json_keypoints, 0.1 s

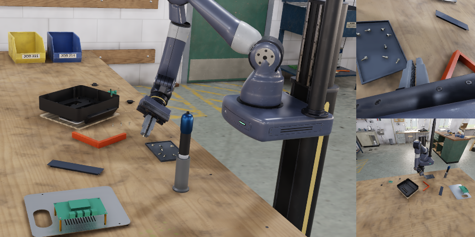R 456 -72 41, 53 63 -57, 82 -21 52, 6. Base. Camera 1024 1420 664, -39 -86 -33, -92 39 8
{"arm": {"points": [392.5, -147.2, 109.9, 444.8, -68.9, 34.3, 466.3, -74.5, 48.0]}, "base": [0.0, 0.0, 0.000]}

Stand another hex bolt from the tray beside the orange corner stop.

{"arm": {"points": [404.9, -161.5, 117.0, 452.8, -88.3, 34.0, 471.3, -87.6, 48.7]}, "base": [0.0, 0.1, 0.000]}
